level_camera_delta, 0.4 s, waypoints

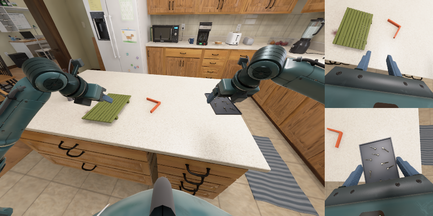R 250 261 374, 1 87 50, 100 -1 -1, 96. L -246 258 376, 11 77 63, 98 0 -17, 45. Base. Head 0 39. Camera 519, 0 63 78, 100 0 0

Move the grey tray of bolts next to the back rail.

R500498500500501500490 L499499499499499500500 B514572486 E499500
